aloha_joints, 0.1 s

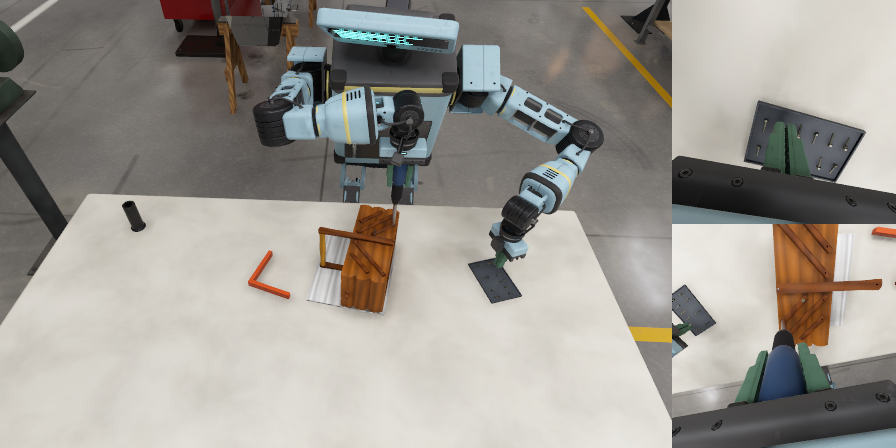R joints 125 11 -81 102 103 -98 93, 394 17 1078, 0 0 -100, 1 -100 0, 34. L joints 77 66 -75 113 69 -78 158, 415 345 794, 0 0 -100, 93 36 0, 2. Torso joints 432. Base. Camera 1283 -98 1823, -70 -4 -71, -5 100 0
[1.347, 1.152, -1.317, 1.965, 1.206, -1.360, 2.764, 0.02, 2.183, 0.193, -1.417, 1.786, 1.802, -1.714, 1.619, 0.31, 0.432, 0.000, 0.000, 0.000]

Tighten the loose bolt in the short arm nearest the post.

[1.351, 1.154, -1.314, 1.969, 1.210, -1.365, 2.764, 0.00, 2.179, 0.195, -1.420, 1.789, 1.798, -1.710, 1.620, 0.01, 0.432, 0.000, 0.000, 0.000]
